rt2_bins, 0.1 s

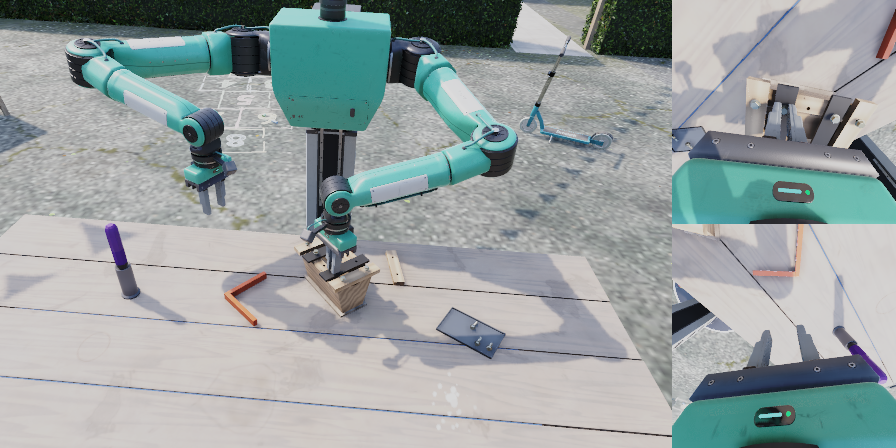R 483 -250 1011, 0 0 -100, 87 -50 0, 37. L 547 56 898, 0 0 -100, -76 -65 0, 9. Base. Camera 1412 95 1659, -81 -4 -59, -7 100 4

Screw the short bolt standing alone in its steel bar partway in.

0 128 128 128 128 128 128 169 128 128 128 128 128 125 238 128 128 128
